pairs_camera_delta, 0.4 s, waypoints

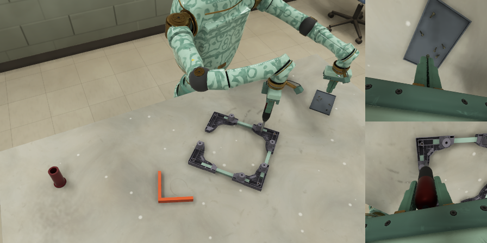R 349 -61 1260, -1 65 76, -24 74 -63, 32. L 707 -154 1495, -1 66 75, -96 -20 17, 2. Base. Camera 1086, 0 -66 -75

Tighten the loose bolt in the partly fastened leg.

R: position x=-4 y=+26 z=-16 rotation rx=+10.8 ry=+1.3 rz=-1.2 grip=-32 | L: position x=+0 y=+0 z=+0 grip=-2 | base forward=+0 left=+0 turn_left=+0.0
